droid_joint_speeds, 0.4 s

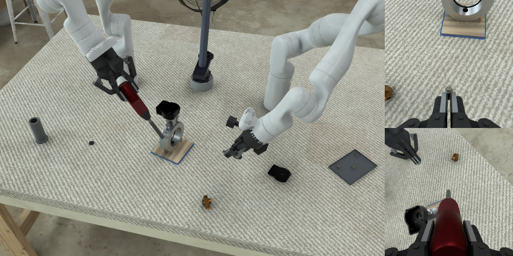R joints 8 17 1 88 -33 70 55, 502 -120 338, 5 52 -86, 78 -55 -28, 35. L joints -38 48 -51 106 0 41 98, 474 198 120, -6 -57 -82, -99 16 -4, 3. Camera 1250 253 989, -69 -16 -70, -23 97 0

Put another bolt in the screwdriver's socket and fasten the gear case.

[0.07, 0.06, -0.07, 0.06, -0.07, -0.18, 0.04, 0.71, 0.37, 0.21, -0.07, -0.23, -0.21, -0.13, -0.21, 1.00]
